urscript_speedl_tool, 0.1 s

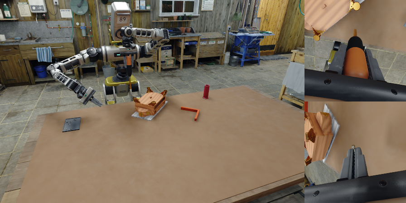R -344 556 1103, 75 66 1, -59 69 -42, 2. L -154 326 1219, 1 100 0, -96 0 -28, 33. Base. Camera 1407, 0 44 90, 100 0 0

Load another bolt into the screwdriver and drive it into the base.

speedl(in_tool([-0.025, -0.128, 0.081, 0.53, 0.38, -1.36]), a=5) # right
rq_move(254) # right
speedl(in_tool([0.007, 0.168, 0.003, 0.00, 0.00, 0.00]), a=5) # left
rq_move(254) # left
set_base([0.000, 0.000, 0.00])
